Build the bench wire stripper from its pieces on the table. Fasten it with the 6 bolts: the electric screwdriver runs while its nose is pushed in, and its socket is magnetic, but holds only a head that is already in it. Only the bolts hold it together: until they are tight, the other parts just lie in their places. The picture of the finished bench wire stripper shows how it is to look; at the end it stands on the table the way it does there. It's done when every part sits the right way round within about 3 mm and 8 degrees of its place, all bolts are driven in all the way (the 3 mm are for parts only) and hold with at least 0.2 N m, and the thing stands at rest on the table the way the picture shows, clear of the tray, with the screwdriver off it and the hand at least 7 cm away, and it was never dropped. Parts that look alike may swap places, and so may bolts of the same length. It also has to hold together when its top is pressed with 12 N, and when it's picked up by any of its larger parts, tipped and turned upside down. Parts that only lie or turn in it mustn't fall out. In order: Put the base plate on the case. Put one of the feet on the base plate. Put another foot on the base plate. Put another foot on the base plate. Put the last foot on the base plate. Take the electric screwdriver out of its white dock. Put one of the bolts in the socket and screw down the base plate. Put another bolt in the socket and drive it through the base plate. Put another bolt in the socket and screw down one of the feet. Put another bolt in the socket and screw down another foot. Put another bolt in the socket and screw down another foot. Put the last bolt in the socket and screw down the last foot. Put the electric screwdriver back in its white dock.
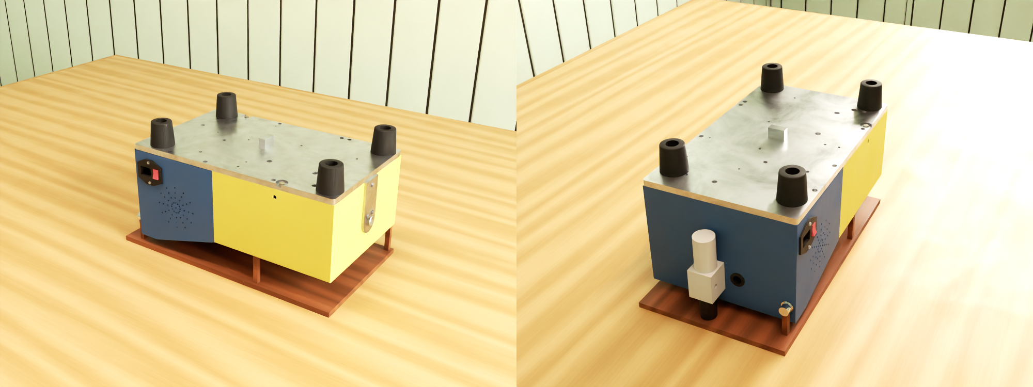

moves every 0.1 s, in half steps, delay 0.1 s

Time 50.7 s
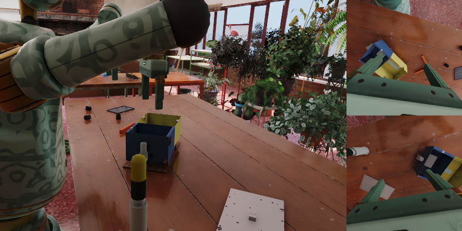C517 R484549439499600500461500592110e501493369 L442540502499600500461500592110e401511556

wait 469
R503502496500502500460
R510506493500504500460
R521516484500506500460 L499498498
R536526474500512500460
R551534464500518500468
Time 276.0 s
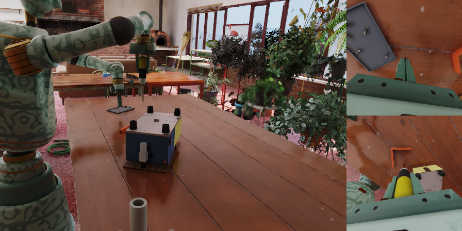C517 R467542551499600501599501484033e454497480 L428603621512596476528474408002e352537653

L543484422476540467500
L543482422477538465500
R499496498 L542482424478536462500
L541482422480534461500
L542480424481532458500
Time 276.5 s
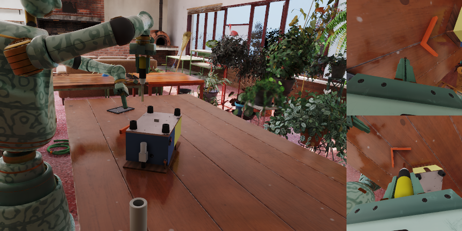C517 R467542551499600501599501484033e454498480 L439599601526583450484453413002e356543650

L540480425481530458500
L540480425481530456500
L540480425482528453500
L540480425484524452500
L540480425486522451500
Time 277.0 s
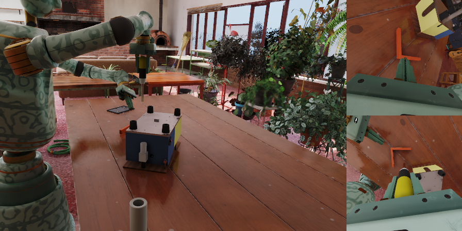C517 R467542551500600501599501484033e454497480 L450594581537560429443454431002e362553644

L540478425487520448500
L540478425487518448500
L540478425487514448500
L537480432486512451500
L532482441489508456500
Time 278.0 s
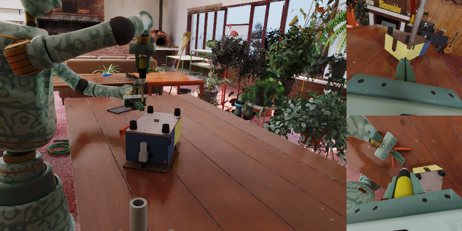C517 R467542551499600501599501484033e454498480 L466585552546515413412499453002e372574621

hold
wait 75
R497500499
R498504501
R500510500
R500516500
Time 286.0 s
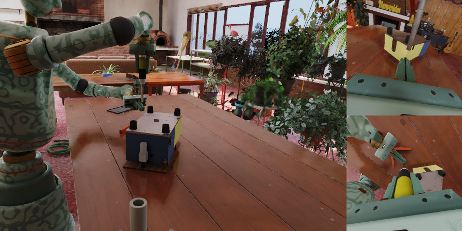C517 R466543552500600501599501484033e454498480 L466585551546515412411499453002e372574621

R499518498
R497514499
R497508499
R498506501
hold
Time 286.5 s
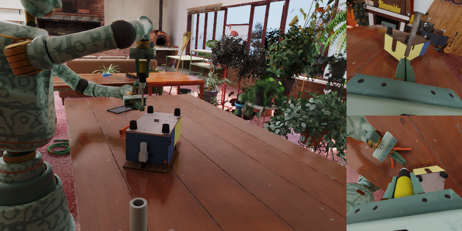C517 R467547552500600501599501484033e455501480 L466585551546515412411499453002e372574621

R497502499
hold
R499500498
R500498500500504500500
R500498500500510500500
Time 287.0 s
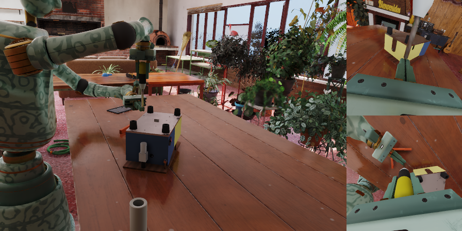C517 R467548552500600501599501484033e455501480 L466585551546515412411499453002e372574621

R498498501500514500500
R498498501500514500500
R497498499500514500500 L498496501499500498500
R497498499500514500500
R496500497500514500500
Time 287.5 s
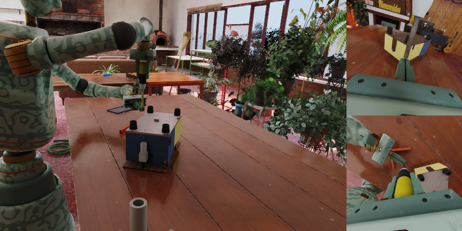C517 R467548552499600501596501474033e455502480 L466585551546515412411500454002e372574621

R498500496500514500500
R498500496500514500500
R501500497498516501500
R500500500497534499500
R500500500497562499500
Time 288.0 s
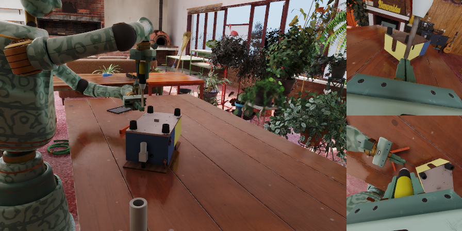C517 R467548551499600502592502461033e456502479 L466585551546515412411500454002e372574621

R497500499497582499500
R499500498500588500500
R499500498499588498500
R499500498498588501500e504522503
R498500496498588501500
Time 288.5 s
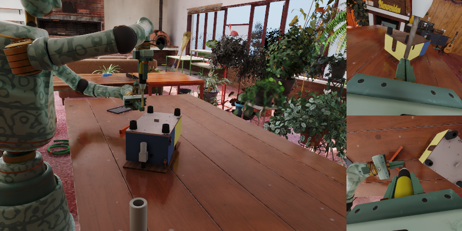C517 R467548552500600502546502411033e456505480 L467585551546515412412500453002e372574621

R499500498500588500500
R499498498497588499500
R497498499497590499500
R496500497497590499500
R498500496500588500500
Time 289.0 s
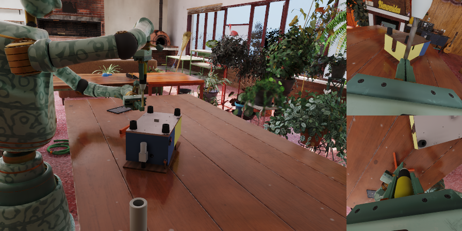C517 R467548551500600501468501405033e457509481 L466585551546515412411500454002e372574621

R498500496500566500500
R499500498498532501500
hold
hold
hold
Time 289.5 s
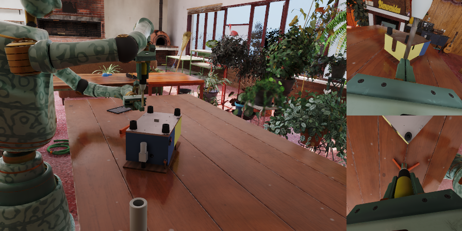C517 R467549551500600501429501430033e457512481 L466585551546515412411500454001e372574621

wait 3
L499498498500500500514
L499498498500500500510
R497498499
L498500501
hold
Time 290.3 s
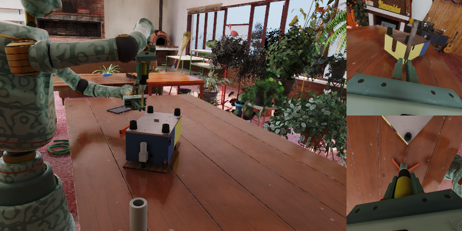C517 R467549551500600500429500429033e457512481 L467585551546515412411500454011e372574621

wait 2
R497492499
R499488498
R500478500
R500472500
R498474501
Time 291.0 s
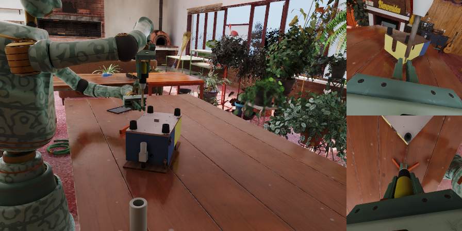C517 R467547551500600500429500429033e457510481 L467585551546515412411500454011e372574621

R498480501
R499488498
hold
hold
hold
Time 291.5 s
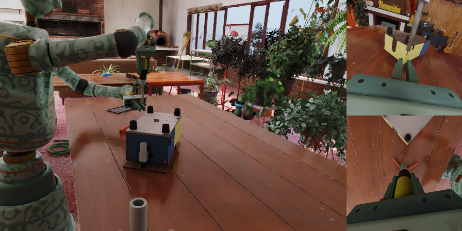C517 R467543551500600500429500429033e456508482 L467585551546515412411500454011e372574621

R498496501
hold
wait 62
R499496489 L497500504
R497494477500498500500 L494502510499500503500
R497490454 L487506523501498511500
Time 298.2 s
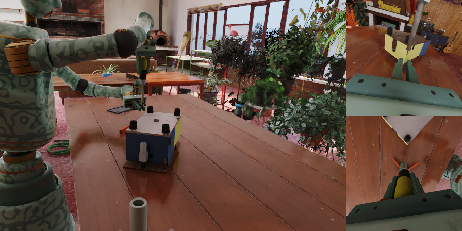C517 R467543550500600500429500429033e457507481 L466585552546515412411499454011e372574621

R497486434500496500500 L482508534502496521500
R497484416500496500500 L477510550501492533500
R496482405500494500500 L475514560502490544500
R494482397500494500500e496502405 L471514567503488550500
R493484395498494501500 L470514568505486554500
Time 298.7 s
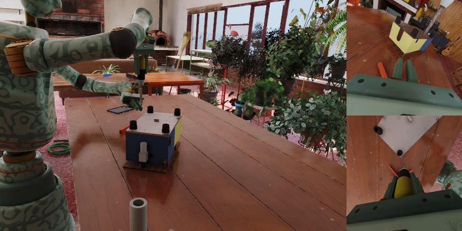C517 R467540530501600501432501426033e458507464 L461589564545529416418476448011e368569630

R494486393498494501500 L471514569505482554500
R495482395498494501500 L471514569505480554500
R493480395500494500500 L468516568504478552500
R493480395500494500500 L468514568506476551500
R494482397498494501500 L469514570508472550500e484450531
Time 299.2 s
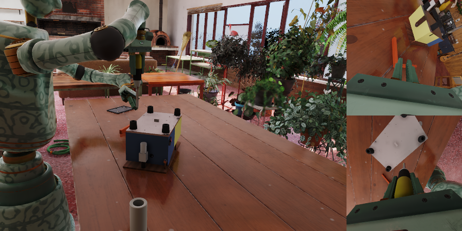C517 R466536503501600501436501423033e453507438 L453593582540552425448445434011e362557642

R493486400498494501500 L470512572509470547500
R493494413 L470512572508468546500
R495504430500496500500 L469512570508468546500
R498510454 L469512570510466545500
R498514474498498501500 L468512573511464544500
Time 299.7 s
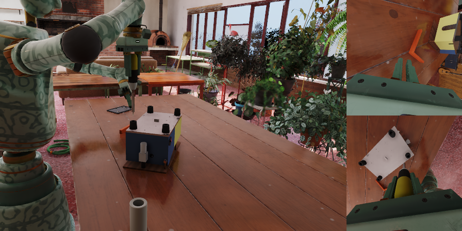C517 R465535481501600501440501420033e441507419 L445596601532573440495438422011e358546648

R499512489 L468512573512462541500
R498506496 L468512573513460538500
L468512573514458536500
L468512573516458535500
L470510572517456532500
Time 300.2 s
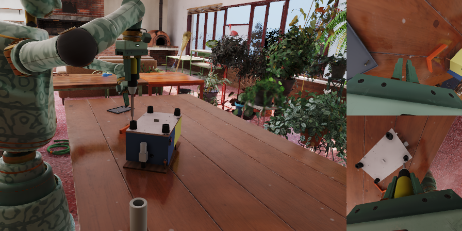C517 R465538479501600500440500420033e439509416 L436600622521590461548456424011e354538652

L471510571518456531500
L470510572519454528500
L469508575520454526500
L469508575521452523500
L468510573523454522500
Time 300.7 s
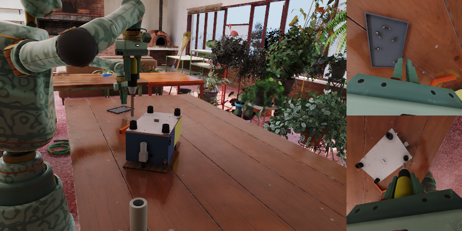C517 R465538479501600500440501420033e439509416 L429602639511598481581480444011e352535653

L471514565521456518500
L475518556519462515500
L481524541514472511500
L487526527510482506500
L494524514506490503500
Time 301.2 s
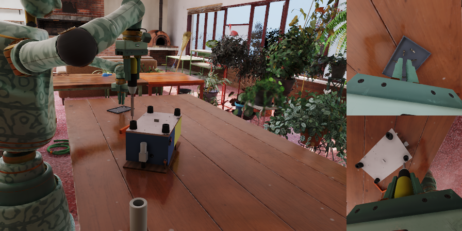C517 R465538479501600500440501420033e439509416 L423607654501600498596499473011e352534653

L498518505
hold
hold
hold
L498500501
hold
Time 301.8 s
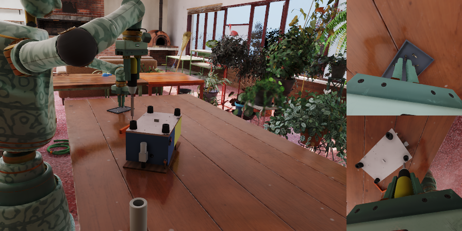C517 R465538479501600500440501420033e439509416 L423611655499600500597501476011e353535653

hold
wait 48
L500502500500496500500
L502504499500494500500
L502506499499494498500
L503508501499494498500
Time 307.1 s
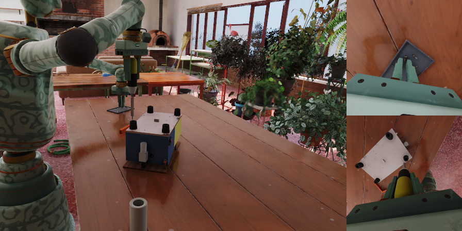C517 R465538479501600500440501420033e439509416 L423612655500600500598500479011e353536652

L498508501
L497508499
L497508499
L500508500
L500506500
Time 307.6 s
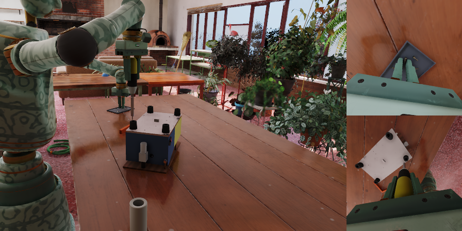C517 R465538479501600500440501420033e439509416 L423614655500600500598500481011e354537652

L498498501
hold
L500500500
hold
hold
